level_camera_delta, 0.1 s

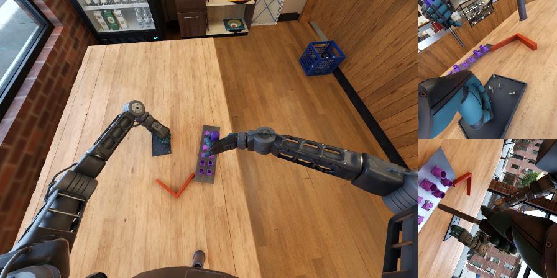R -16 515 250, -67 29 68, -71 0 -71, 0, tips 66 95 79, 21 30 72, 5 27 64, -12 29 63. L -243 708 307, -3 100 -8, -93 0 37, 0, tips 17 -38 106, 19 -52 108, 6 -43 73, -10 -40 65. Base. Head 7 66. Camera 706, 0 91 41, 100 0 0

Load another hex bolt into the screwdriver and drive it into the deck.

R500499500500500500500t499500501i500500495m500503496r500503496 L500500500t501497498i501504498m500500498r500500497 B500500500
